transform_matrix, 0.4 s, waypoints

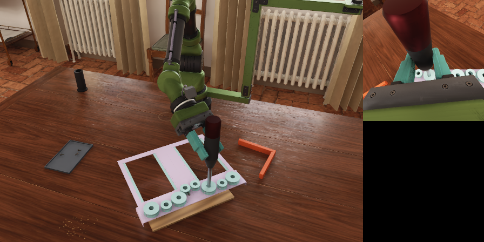R 459 213 967, 50 69 -52, 81 -58 1, 38. Camera 1028 359 1478, -76 -30 -58, -35 93 -1
matrix: 0.297 0.815 0.498 0.459 0.426 -0.580 0.694 0.213 0.854 0.006 -0.519 0.967; gripper: 0.038

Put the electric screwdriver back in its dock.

matrix: 0.296 0.814 0.500 0.459 0.424 -0.581 0.695 0.209 0.856 0.006 -0.517 0.991; gripper: 0.028
